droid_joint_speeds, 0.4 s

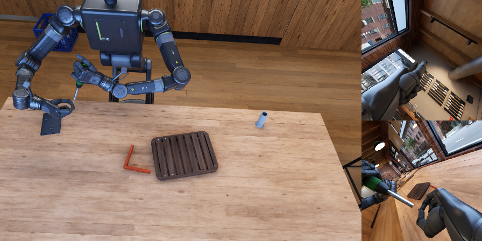R joints 40 44 -34 87 125 -68 7, 449 -135 968, -54 79 -27, 83 56 -3, 0, tips 19 41 106, 19 54 107, 6 45 63, -10 43 56, -22 41 51. L joints 64 27 -73 100 27 37 121, 369 -93 1175, -64 -71 30, -73 43 -54, 0, tips 65 -95 79, 21 -37 72, 5 -33 69, -11 -28 63, -28 -40 73. Torso joints 282. Base. Camera 1212 330 1881, -61 3 -79, -2 100 6

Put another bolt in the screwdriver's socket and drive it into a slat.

[-0.02, 0.03, 0.03, 0.12, -0.03, 0.11, 0.08, 1.00, 0.000, 0.000, 0.000, 0.000, 0.000, 0.000, 0.000, 0.000, 0.000, 0.000, 0.000, 0.000, 0.000, 0.000, 0.000, 0.00, 0.00, 0.00, 0.00, 0.00, 0.00, 0.00, 1.00, 0.000, 0.000, 0.000, 0.000, 0.000, 0.000, 0.000, 0.000, 0.000, 0.000, 0.000, 0.000, 0.000, 0.000, 0.000, 0.000, 0.000, 0.000, 0.000]
